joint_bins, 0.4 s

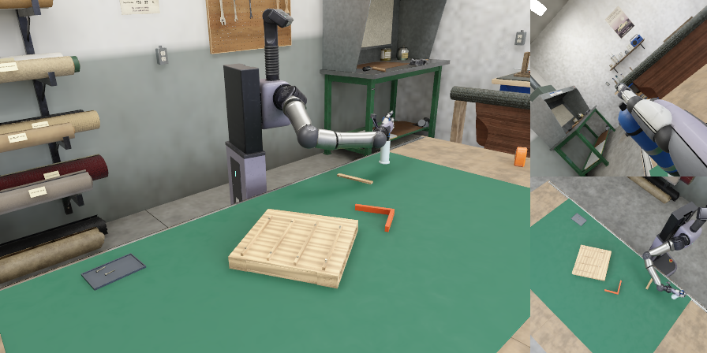R joints 134 118 39 101 -9 -51 -11, 415 -326 189, 18 98 8, 98 -18 3, 0, tips 54 80 67, 19 59 84, 4 56 85, -11 66 89. Torso joints 683. Base. Camera -768 -1781 654, 36 86 -37, 91 -41 -4

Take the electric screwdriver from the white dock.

131 126 124 128 129 131 127 2 128 128 128 128 124 126 129 127 127 128 123 125 128 128 128 128
